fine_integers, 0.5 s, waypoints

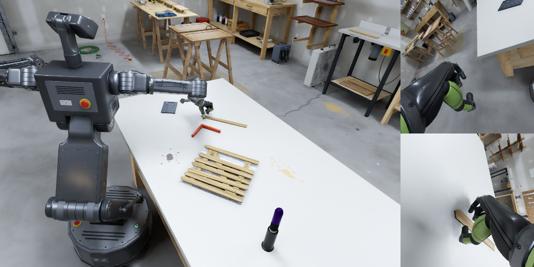R 413 -595 10, -12 -34 -93, 94 -33 0, 23, tips 16 21 106, 17 73 107, 6 43 71, -10 40 61, -22 39 56. L 397 291 173, 0 0 -100, -82 57 0, 25, tips 17 -19 106, 17 -75 108, 6 -44 75, -10 -40 66, -21 -39 60. Base. Camera -1058 -555 942, 81 0 -59, 3 -100 4
41339,-59479,993,23657,16765,-4399,2256,1623,2073,10639,1675,7335,10729,630,4324,7128,-970,4004,6138,-2157,3949,5556,39738,29120,17287,14616,-27792,-15,2519,1680,-1907,10623,1652,-7470,10788,630,-4382,7452,-965,-4048,6643,-2130,-3928,5992,0,0,0

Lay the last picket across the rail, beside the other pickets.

38566,-67386,826,25703,18095,-53,2303,1605,2038,10677,1672,7342,10723,630,4332,7402,-970,4001,6613,-2151,3943,5926,39680,29058,17333,14619,-27794,-22,2517,1682,-1888,10622,1638,-7448,10816,630,-4378,7505,-966,-4051,6649,-2125,-3927,5998,-1,-1,0
